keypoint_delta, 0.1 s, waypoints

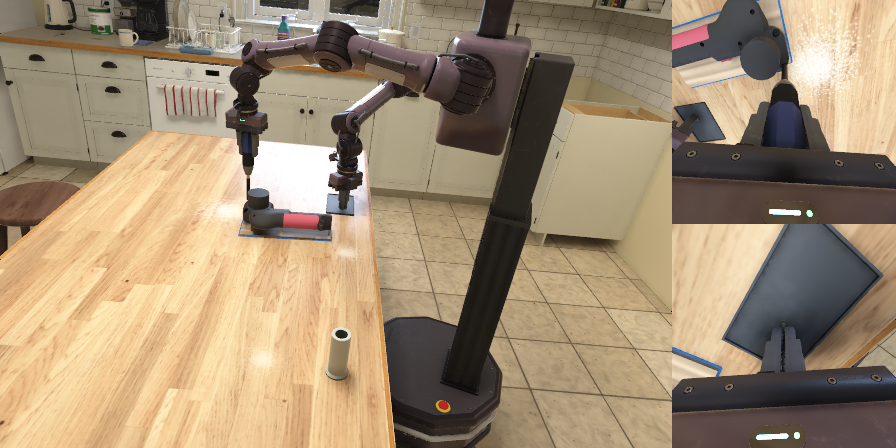R 89 710 1423, 0 100 0, 79 0 62, 2. L -215 502 1313, 3 99 11, -96 0 29, 32. Base. Camera 725, 4 48 87, 100 -9 0

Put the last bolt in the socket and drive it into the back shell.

R501502500502500503495500498 L501498497529500492467500512 B500500500
